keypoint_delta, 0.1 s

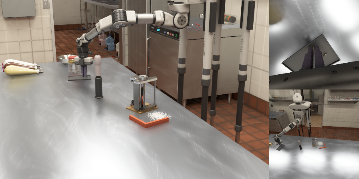R -338 633 2338, 0 100 0, 97 0 -25, 6. Base. Camera 648, 0 30 95, 100 1 0

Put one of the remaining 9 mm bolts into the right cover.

R500501500506500498494500501
